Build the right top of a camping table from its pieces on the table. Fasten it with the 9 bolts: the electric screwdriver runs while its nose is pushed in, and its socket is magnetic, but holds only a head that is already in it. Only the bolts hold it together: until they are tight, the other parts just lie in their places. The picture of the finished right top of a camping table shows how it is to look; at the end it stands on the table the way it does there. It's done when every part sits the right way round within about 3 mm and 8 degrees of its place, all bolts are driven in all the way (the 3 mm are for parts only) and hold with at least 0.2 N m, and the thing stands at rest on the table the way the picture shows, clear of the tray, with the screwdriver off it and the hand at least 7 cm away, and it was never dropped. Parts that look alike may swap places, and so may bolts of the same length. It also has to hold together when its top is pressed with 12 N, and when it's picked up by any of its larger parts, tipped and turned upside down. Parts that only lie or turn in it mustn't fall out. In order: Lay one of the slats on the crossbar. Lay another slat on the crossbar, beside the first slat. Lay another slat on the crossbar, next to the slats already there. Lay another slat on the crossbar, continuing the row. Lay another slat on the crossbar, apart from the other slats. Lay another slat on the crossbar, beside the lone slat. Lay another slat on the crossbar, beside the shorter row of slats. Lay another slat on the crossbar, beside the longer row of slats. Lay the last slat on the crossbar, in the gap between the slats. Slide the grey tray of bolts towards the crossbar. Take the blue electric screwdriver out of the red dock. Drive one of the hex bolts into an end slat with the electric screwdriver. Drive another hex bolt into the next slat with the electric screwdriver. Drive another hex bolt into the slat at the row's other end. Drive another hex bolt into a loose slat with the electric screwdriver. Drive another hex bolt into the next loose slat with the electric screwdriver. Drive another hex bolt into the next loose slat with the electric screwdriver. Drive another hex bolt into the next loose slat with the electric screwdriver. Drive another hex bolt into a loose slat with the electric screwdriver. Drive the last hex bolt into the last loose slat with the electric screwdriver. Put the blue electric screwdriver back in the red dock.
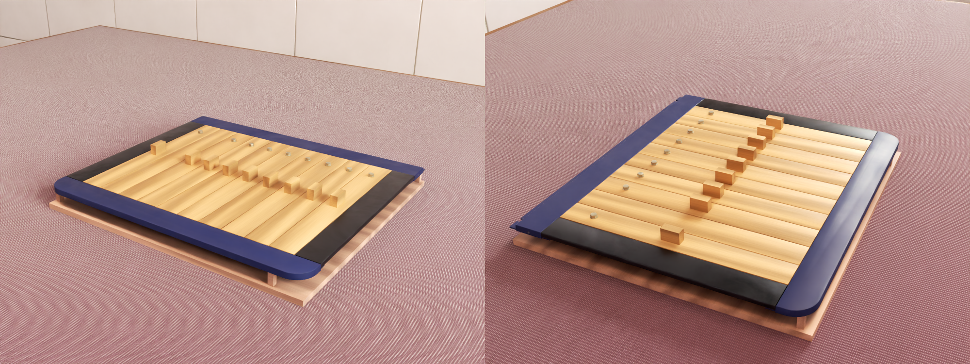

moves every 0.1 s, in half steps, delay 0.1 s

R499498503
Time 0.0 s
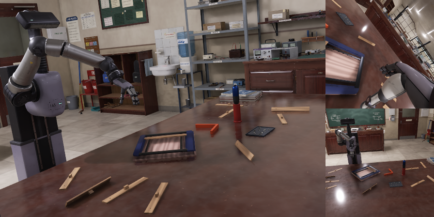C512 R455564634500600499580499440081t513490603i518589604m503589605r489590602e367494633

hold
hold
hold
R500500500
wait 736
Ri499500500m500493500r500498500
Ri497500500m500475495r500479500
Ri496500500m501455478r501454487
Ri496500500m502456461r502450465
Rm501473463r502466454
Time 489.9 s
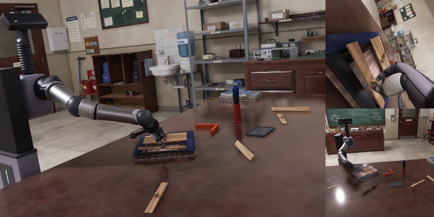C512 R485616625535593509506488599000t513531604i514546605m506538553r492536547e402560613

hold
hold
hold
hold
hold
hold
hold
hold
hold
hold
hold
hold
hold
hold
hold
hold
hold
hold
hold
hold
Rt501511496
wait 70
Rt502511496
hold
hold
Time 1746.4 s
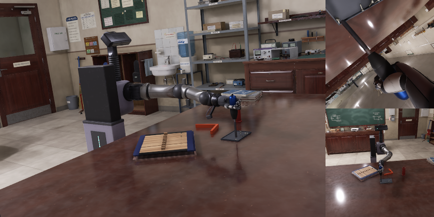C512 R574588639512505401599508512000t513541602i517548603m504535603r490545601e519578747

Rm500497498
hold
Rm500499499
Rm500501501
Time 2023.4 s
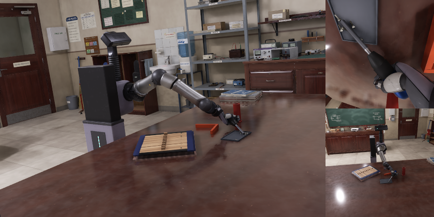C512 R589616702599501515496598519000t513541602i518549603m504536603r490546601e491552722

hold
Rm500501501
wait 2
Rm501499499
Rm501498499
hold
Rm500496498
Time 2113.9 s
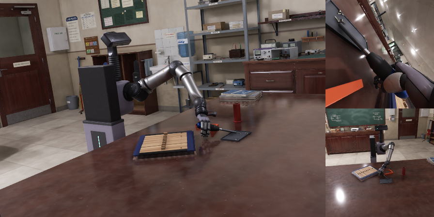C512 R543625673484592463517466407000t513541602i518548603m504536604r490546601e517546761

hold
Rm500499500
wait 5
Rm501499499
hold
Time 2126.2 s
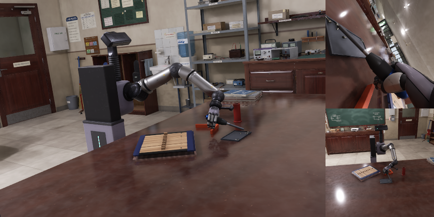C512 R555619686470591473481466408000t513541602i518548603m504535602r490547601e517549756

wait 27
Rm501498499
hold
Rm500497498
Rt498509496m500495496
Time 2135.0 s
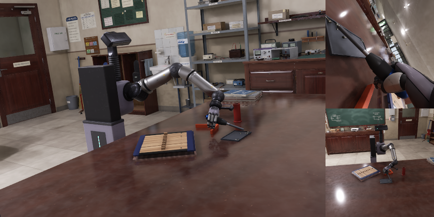C512 R555619686470591473481466408000t513541602i517548603m504536603r490547601e517549756

hold
Rm501500500
Rm500501501
Rm500500501
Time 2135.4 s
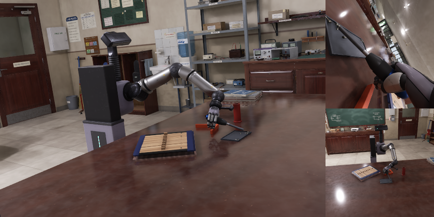C512 R555619686470591473481466408000t513541602i517548603m503535603r490547601e517549756

Rm500497499
hold
Rm501499499
Rm501500500
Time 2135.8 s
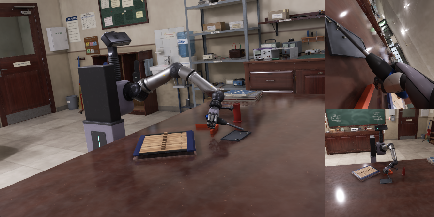C512 R555619686470591473481466408000t513541602i517548603m503536603r490547601e517549756

hold
Rm500497498
Rm500496497
Rm500497498
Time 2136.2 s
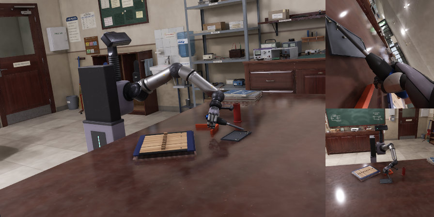C512 R555619686470591473481466408000t513541602i517548603m504536603r490547601e517549756

Rm501500501
hold
hold
Rm500496498
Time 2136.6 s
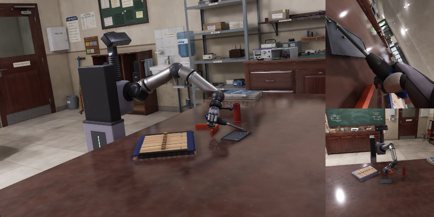C512 R555619686470591473481466408000t513541602i517548603m504537604r490547601e517549756

Rm500495497
Rm500496497
Rm501499499
Rm500498499
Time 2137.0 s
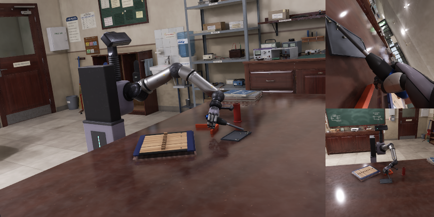C512 R555619686470591473481466408000t513541602i517548603m503535603r490547601e517549756

Rm500499500
Rm500497499
Rm501499499
Rm501500500
hold
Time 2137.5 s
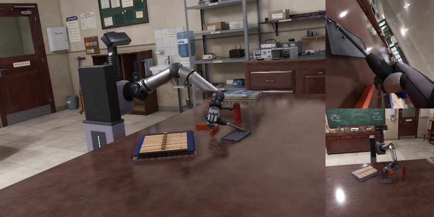C512 R555619686470591473481466408000t513541602i517548603m503536603r490547601e517549756

Rm500496498
Ri500494498
Rm500497498
Rm501500500
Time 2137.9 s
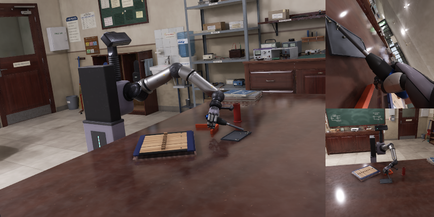C512 R555619686470591473481466408000t513541602i518548603m503535603r490547601e517549756

hold
hold
Rm500497498
Rm500495497
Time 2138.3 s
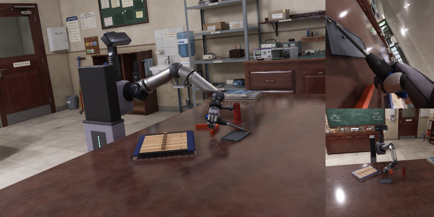C512 R555619686470591473481466408000t513541602i518548603m504536603r490547601e517549756

Rm500496498
Rm500498499
Rm500496498
Rm501501501
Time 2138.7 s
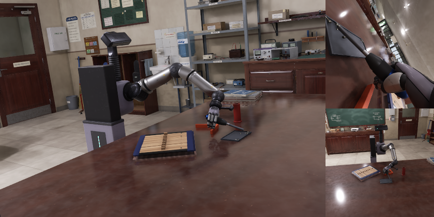C512 R555619686470591473481466408000t513541602i518548603m503535603r490547601e517549756

hold
Rm500498499
Rm500495497
Rm500496497
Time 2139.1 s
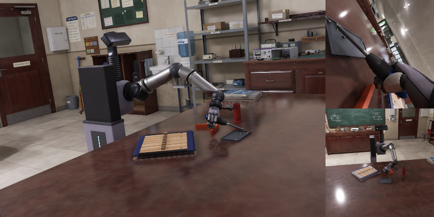C512 R555619686470591473481466408000t513541602i518548603m504536603r490547601e517549756

Rm500497498
Rm500494496
Rm500496497
Rm500500501
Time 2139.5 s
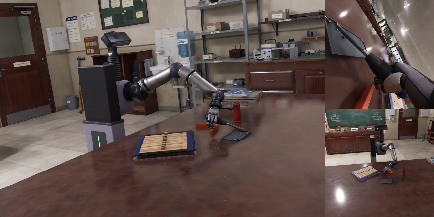C512 R555619686470591473481466408000t513541602i518548603m504536603r490547601e517549756

Rm500501501
hold
Rm500499500
Rm500498499
hold
R501488495498498501500m501500500
R505480481497494502500m500501501
R510460457494484506500m500500501
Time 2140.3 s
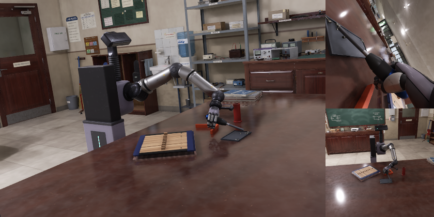C512 R555619686470591473481466408000t513541602i518548603m503535603r490547601e517549756

R516442433492476509500m500497499
R523426415487470514500m500498499
R525418404484466516500
R524412405482464520500m501501501
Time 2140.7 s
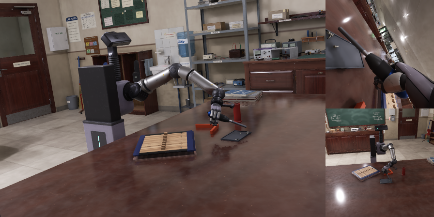C512 R558612677469589466493462408000t513541602i518548603m503535603r490547601e516549753

R521408409482464524500
R515404415479466528500m501500500
R510402422480470533500m500496498
R505404437480474537500m500495497
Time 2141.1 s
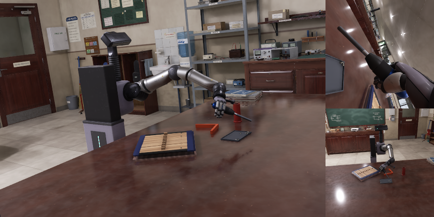C512 R561598661466580452516454413000t513541602i518548603m504536604r490547601e515551749

R500408456482480541500m500497498
R503426494487486542500m501500500
R512448532496490544500m500498499
R523472556503488545500m500499500
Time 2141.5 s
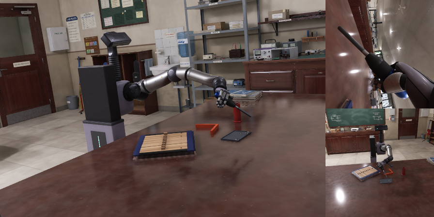C512 R562584653456567440537452420000t513541602i518548603m504535603r490547601e514553745

R533490562506484543500m500497498
R537502552506478543500m500498499
R537504541505474541500m501499500
R536504530501472538500m500501501
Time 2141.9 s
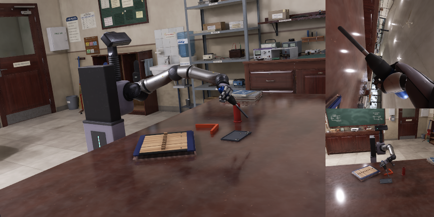C512 R566582661446555436554464424000t513541602i518548603m503535603r490547601e515551749

R535502521499470538500m501500500
R536500514496470537500m500497498
R535498508496470537500
R533496504494468538500
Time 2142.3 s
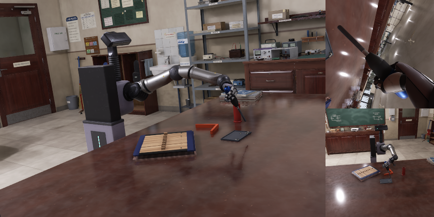C512 R572582665446543427572478434000t513541602i518548603m504536603r490547601e516552752

R532494503493468536500m501500501
R533494502492468537500
R533494502491468536500m501500500
R531504501491472533500m500496497
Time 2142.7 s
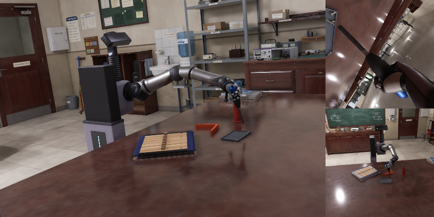C512 R578582665452528417585493448000t513541602i518548603m504536604r490547601e517553752

R524516502493476527500m500495497
R515528503495484519500m500497498
R508536502m501500500
R501530502m500497498
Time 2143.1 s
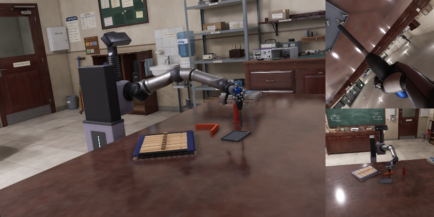C512 R582584664460517410592506460000t513541602i518548603m504536603r490547601e518555752

R498518501m500499500
R497506502502498499500m500497499
Rm501499500
hold
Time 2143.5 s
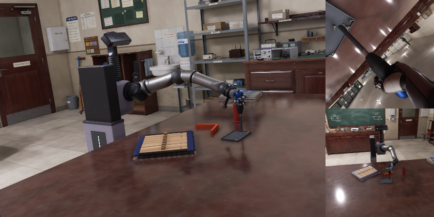C512 R583588664461516409592507462000t513541602i518548603m503536603r490547601e518557752

hold
Rm500496497
Rm500494497
Rm500494496
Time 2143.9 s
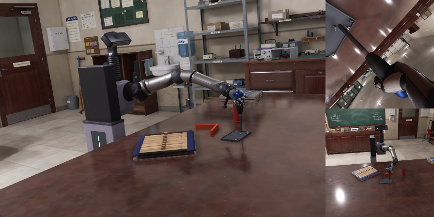C512 R583589664462516409592507463000t514541602i518548603m504536603r490547601e518557752

hold
Rm500497498
Rm500498499
Rm500499500
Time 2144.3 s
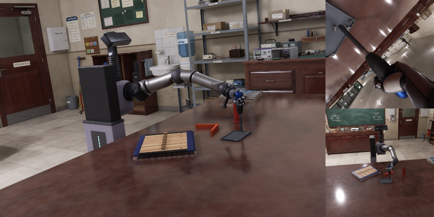C512 R583589664462516409592507462000t513541602i518548603m504535602r490547601e518557752

Rm500499500
Rm500500501
Rm500499500
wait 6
Rm501499499
hold
hold
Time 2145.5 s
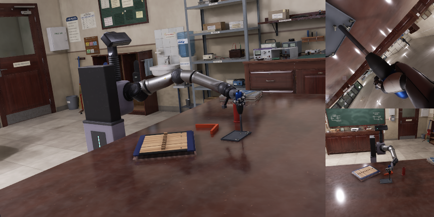C512 R583589664462516409592507462000t513541602i518548603m503535603r490547601e518557752

Rt499509497m500496498
Rm500495497
hold
hold
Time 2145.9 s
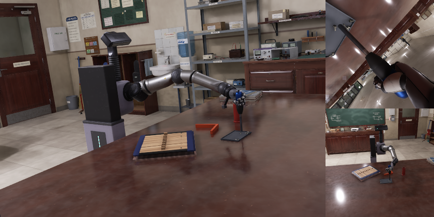C512 R583589664462516409592507462000t514540602i518548603m504535603r490547601e518557752

Rt499510496
hold
hold
hold
hold
hold
hold
hold
hold
hold
hold
hold
hold
Rt498510496
hold
hold
hold
Rm500497498
hold
hold
Rm500498499
hold
hold
Rm500499500
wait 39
R502498499
R507500492497502499500
